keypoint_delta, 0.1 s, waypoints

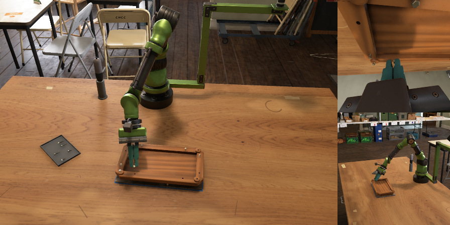R -114 763 690, 6 80 -60, 99 5 16, 6. Camera 830, 1 61 79, 100 -1 0

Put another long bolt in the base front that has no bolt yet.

R500500498506500501494500499
